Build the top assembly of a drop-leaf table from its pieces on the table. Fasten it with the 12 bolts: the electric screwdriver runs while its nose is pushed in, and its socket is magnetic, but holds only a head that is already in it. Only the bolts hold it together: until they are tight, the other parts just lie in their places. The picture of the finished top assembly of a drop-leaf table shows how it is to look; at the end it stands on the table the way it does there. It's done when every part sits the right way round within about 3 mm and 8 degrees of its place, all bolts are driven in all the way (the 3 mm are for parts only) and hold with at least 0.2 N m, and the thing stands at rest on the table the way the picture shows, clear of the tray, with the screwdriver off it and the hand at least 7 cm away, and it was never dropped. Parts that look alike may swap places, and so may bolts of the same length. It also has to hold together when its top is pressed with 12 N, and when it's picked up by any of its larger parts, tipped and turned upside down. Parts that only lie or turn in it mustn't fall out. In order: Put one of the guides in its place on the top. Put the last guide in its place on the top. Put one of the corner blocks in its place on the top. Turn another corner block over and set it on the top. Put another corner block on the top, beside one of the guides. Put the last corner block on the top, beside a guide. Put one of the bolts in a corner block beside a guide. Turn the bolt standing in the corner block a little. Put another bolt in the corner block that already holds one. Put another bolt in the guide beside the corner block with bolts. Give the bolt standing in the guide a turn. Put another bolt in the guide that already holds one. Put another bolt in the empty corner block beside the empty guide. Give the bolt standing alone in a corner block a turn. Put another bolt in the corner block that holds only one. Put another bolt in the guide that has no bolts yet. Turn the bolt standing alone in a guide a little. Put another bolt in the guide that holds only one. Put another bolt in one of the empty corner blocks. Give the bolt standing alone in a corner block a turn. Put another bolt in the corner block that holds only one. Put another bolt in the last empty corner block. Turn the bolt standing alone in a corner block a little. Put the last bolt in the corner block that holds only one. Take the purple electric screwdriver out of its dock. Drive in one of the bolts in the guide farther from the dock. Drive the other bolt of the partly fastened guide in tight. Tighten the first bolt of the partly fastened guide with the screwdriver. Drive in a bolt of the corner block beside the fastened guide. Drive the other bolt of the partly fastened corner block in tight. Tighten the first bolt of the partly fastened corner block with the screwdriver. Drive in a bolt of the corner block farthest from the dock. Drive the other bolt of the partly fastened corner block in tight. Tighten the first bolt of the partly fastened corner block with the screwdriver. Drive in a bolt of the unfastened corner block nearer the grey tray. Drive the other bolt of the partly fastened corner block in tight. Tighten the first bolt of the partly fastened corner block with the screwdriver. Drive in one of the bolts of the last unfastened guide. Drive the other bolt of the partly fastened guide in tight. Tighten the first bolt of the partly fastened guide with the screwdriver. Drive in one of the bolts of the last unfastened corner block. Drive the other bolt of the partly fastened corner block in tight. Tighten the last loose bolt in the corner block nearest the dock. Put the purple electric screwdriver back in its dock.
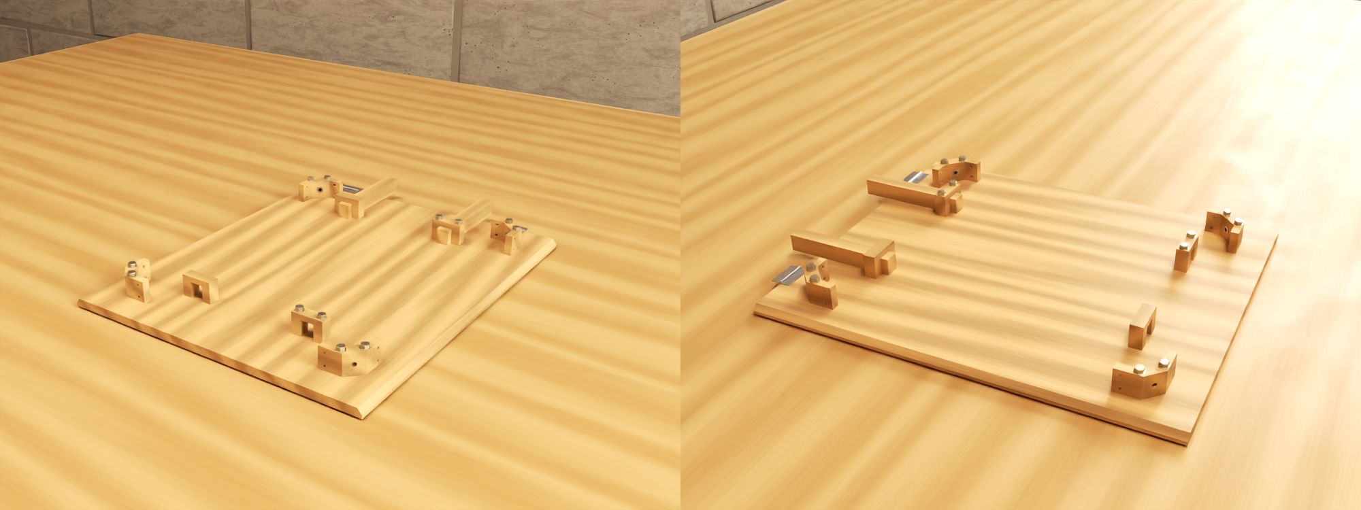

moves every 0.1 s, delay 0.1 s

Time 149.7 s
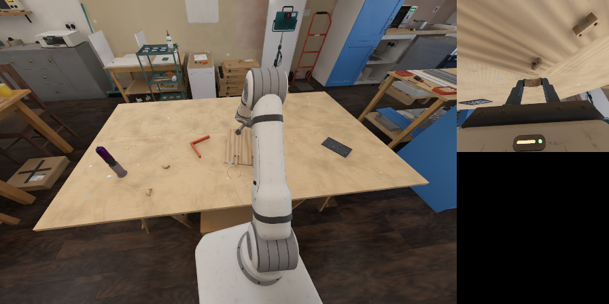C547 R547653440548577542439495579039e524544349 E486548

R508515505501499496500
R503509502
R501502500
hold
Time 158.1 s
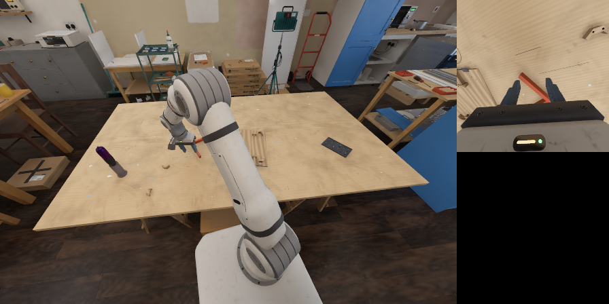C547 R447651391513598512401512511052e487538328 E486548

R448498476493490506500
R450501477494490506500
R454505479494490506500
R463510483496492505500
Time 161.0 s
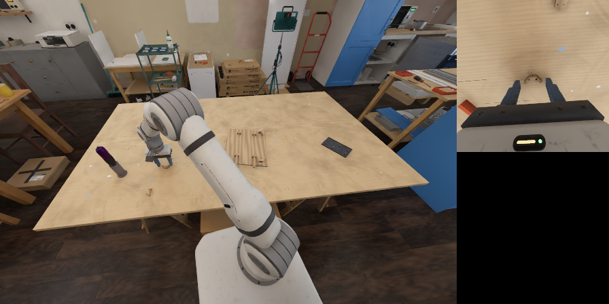C547 R416663377500600501401500488052e471549328 E486548

R500508500
hold
hold
R500500499500500500483
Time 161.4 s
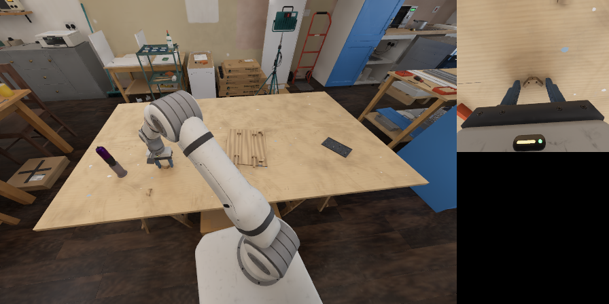C547 R416666377500600501401500488052e470550329 E486548

hold
hold
hold
hold
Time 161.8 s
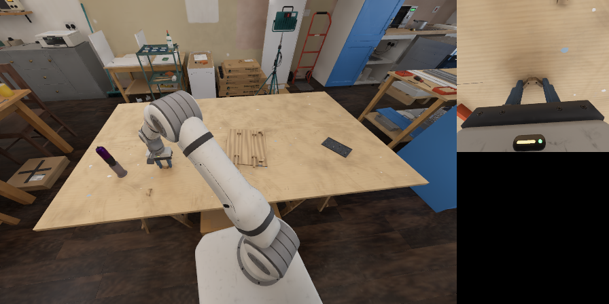C547 R416666377500600501401500488039e470550329 E486548

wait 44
R501497500
R501489500
R503480501500502500500
R509477507500508500500
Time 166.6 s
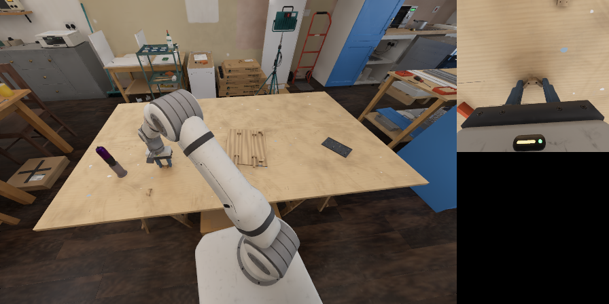C547 R416663377500600501401500488039e471549328 E486548

R518480514500515500500
R528489521500522500500
R534495524500526500500
R537499527500529500500
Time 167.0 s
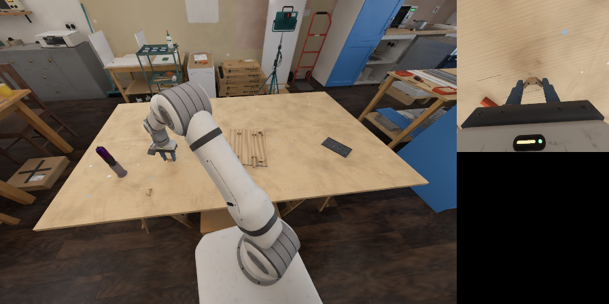C547 R425657384500600501401499512039e477545329 E486548

R537498528500530500500
R538498528500530499500
R538498528501530499500
R538498528501530500500
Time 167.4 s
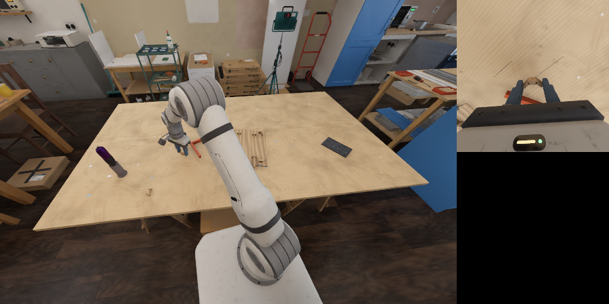C547 R438656393500600500412500547039e484544334 E486548

R538498528501530500500
R538498528500531500500
R538499528500531500500
R538498528500530500500
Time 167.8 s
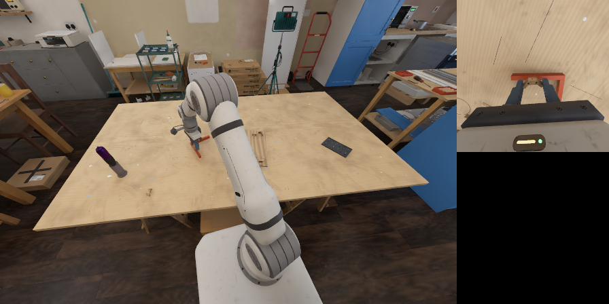C547 R453656405500600501440499580039e492544339 E486548

R538498528500530499500
R538498528500530499500
R538499528501530500500
R538499528501530500500
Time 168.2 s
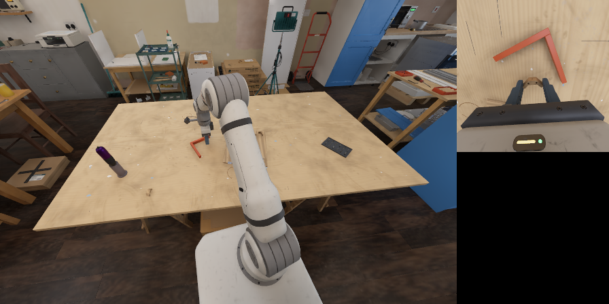C547 R471655418500600500484500599039e499546345 E486548

R538498528500530500500
R537498528500530499500
R537498528500530499500
R537498528501530500500
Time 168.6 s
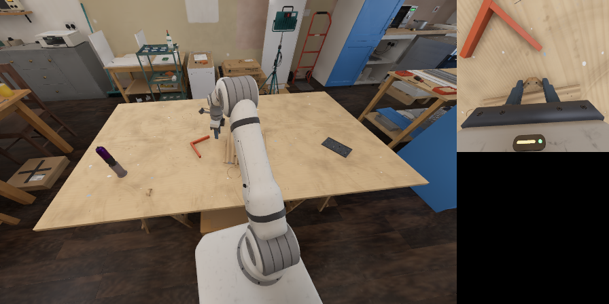C547 R486654430501600500527500596039e507550351 E486548

R538499528501530500500
R537499527501529500500
R533501524500526499500
R528504520500522500500
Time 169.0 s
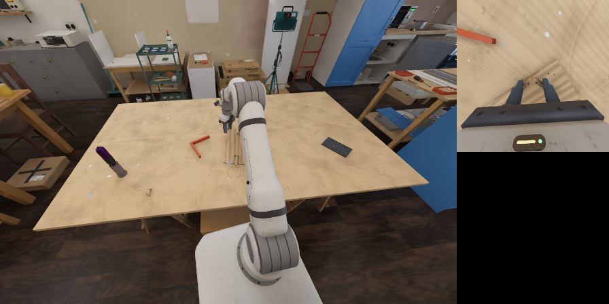C547 R501654442500600500564500577039e514555357 E486548

R521509516500517500500
R513514509501510500500
R506515504501504499500
R502510501
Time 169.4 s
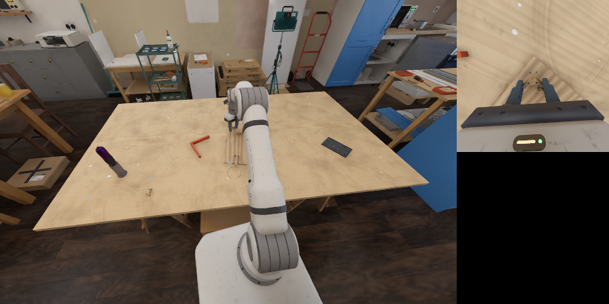C547 R509658447500600500578500563039e519562362 E486548

R500503500500500500500
hold
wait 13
R500500500
R499503502
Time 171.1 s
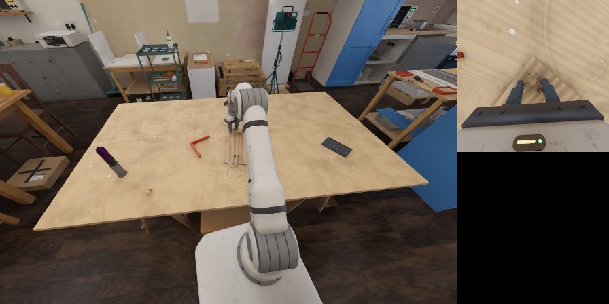C547 R509660447501600500578499562039e519563363 E486548

R497508505
R497510505
R498509502
R499504500
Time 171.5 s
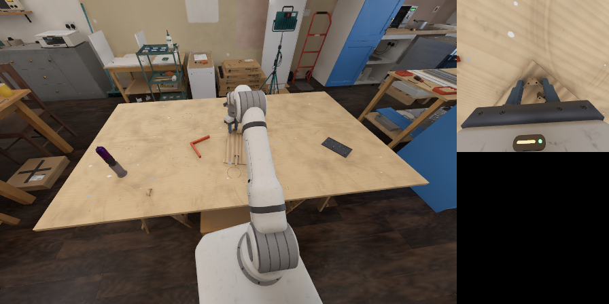C547 R508663448501600500578500562039e518566364 E486548

hold
R500500500
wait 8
R500500500500500500514
R500500500500500500508
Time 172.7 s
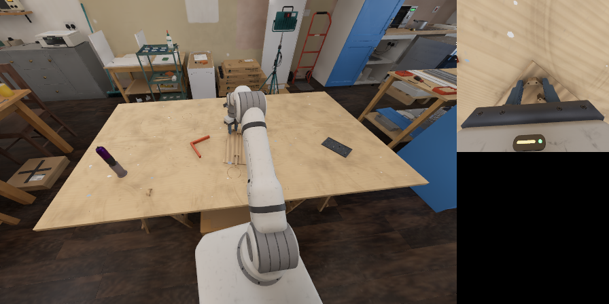C547 R508664449501600500578499562039e518566364 E486548

hold
hold
hold
hold
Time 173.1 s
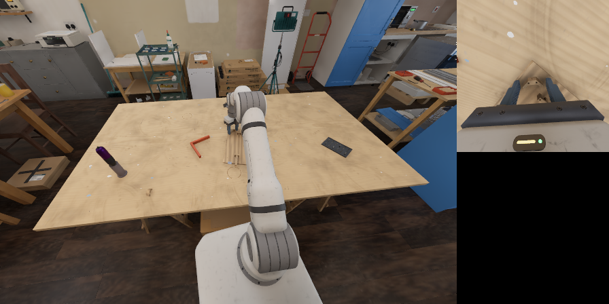C547 R508664449501600500578499562053e518566364 E486548

hold
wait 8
R500498500
R500489500
R498479497500500500505
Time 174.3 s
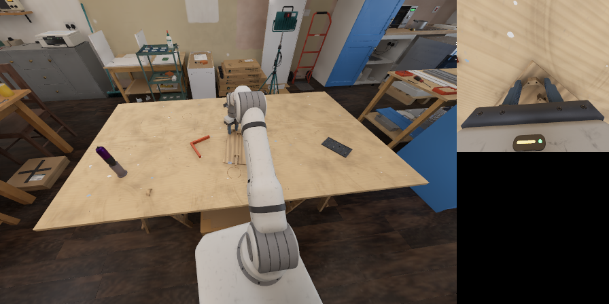C547 R508664449501600500578499562047e518566364 E486548

R488474488500497498500
R477476476500494495500
R468485466500492493500
R464493461499491492500
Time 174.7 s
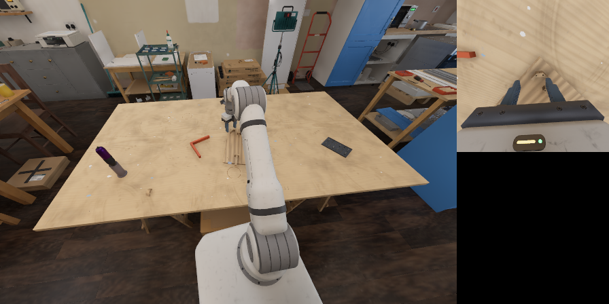C547 R505656446502600500577498564052e515559360 E486548

R462498460499491492500
R461498460499490491500
R462498459498490491500
R462499459498490492500
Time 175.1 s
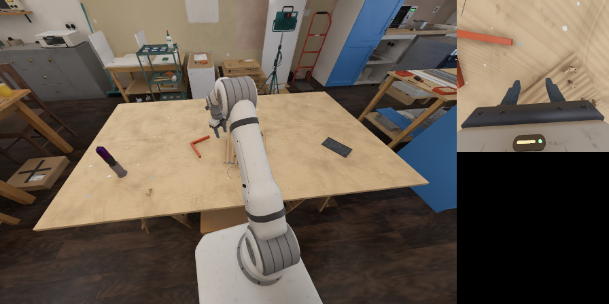C547 R488653428515599501566489575052e505549350 E486548

R462499460497491492500
R463498460497491492500
R462498460497491492500
R462499460497491492500
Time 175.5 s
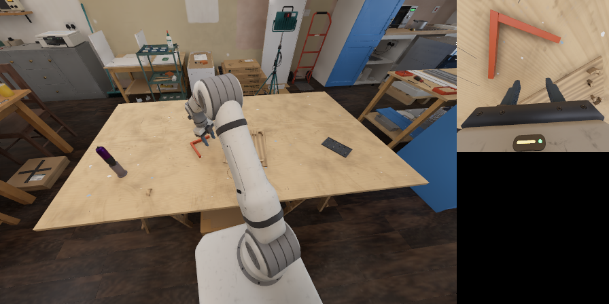C547 R473653412527596501553485583052e494545342 E486548

R462498460497491491500
R462498459496491491500
R463498459496491492500
R463499459496491492500
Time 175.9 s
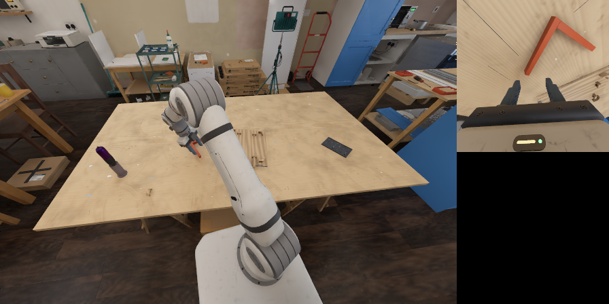C547 R459652397537593501542482589052e483545334 E486548

R463499459495491492500
R462499459495491491500
R461498460495492491500
R461498459495492492500
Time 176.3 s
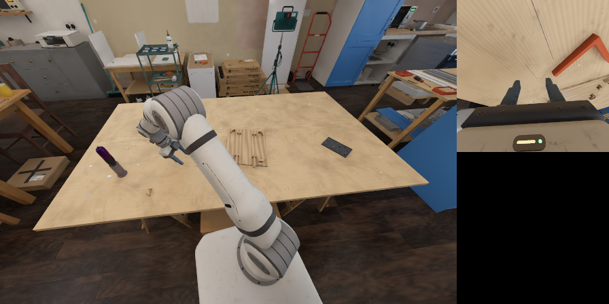C547 R444652380547588501528484595052e471548327 E486548

R462498459494492492500
R463498459494492492500
R461498460494492491500
R461499460494493492500
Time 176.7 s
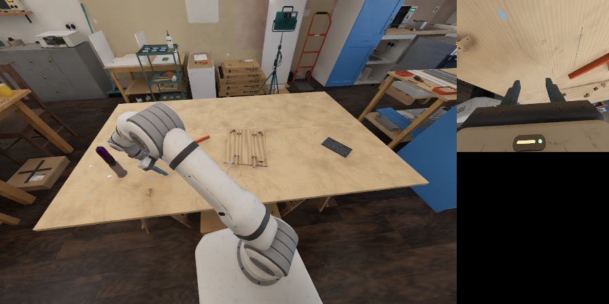C547 R428651364557582501514488598052e459554319 E486548

R463501461494493492500
R466503464494494492500
R473509470495495494500
R480515478496496496500
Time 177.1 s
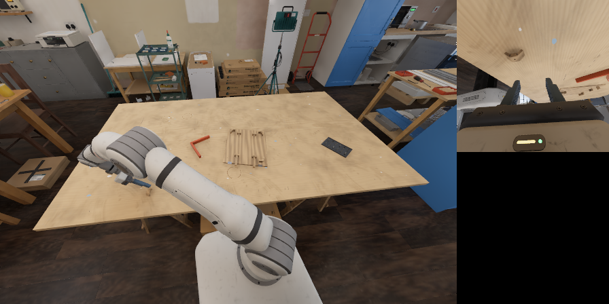C547 R411651346568574502502496600052e448565312 E486548

R489517488498498497500
R495518495
R499512499
hold
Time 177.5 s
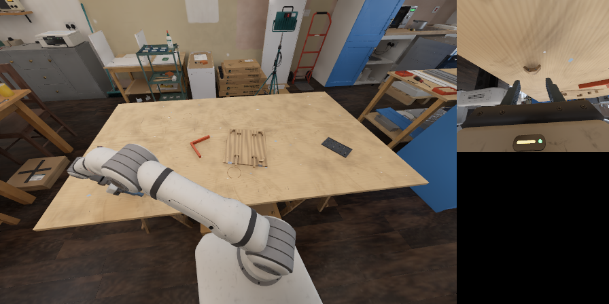C547 R405658339571570502498500600052e442575309 E486548

hold
hold
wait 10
R501504500
R502509501
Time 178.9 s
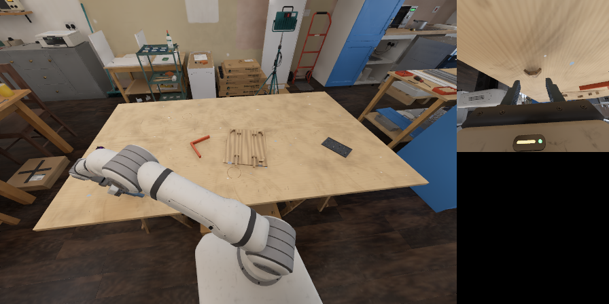C547 R405659339571571501498500600052e442575309 E486548

R502512501
R500511501
R500509500
R500508500
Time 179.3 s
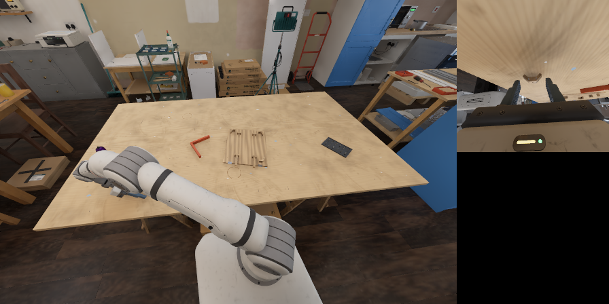C547 R406662340571570501498500600052e441577310 E486548

R500505500
hold
R500500500
R500500500500499500483
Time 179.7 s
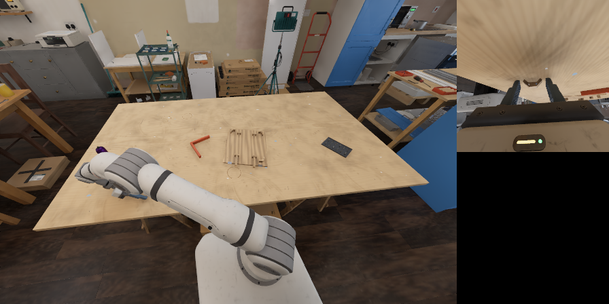C547 R405665340571570501498500600052e440579310 E486548

hold
hold
hold
hold
